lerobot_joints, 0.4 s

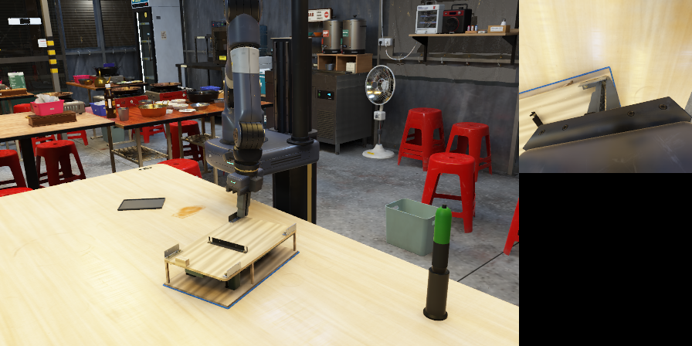R joints -57 52 107 -14 28 141, 266 273 846, 4 -13 -99, -95 -32 0, 6. Torso joints 588. Base. Camera 977 1285 1332, -58 -76 -29, -79 61 -3
{"j1.pos": -56.7, "j2.pos": 51.8, "j3.pos": 107.1, "j4.pos": -13.8, "j5.pos": 27.5, "j6.pos": 140.6, "grip.pos": 5, "t1.pos": 588.4, "forward.pos": 0.0, "left.pos": 0.0, "turn_left.pos": 0.0}

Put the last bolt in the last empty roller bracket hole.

{"j1.pos": -56.5, "j2.pos": 52.7, "j3.pos": 106.9, "j4.pos": -14.1, "j5.pos": 26.9, "j6.pos": 140.9, "grip.pos": 0, "t1.pos": 588.4, "forward.pos": 0.0, "left.pos": -0.2, "turn_left.pos": 0.0}
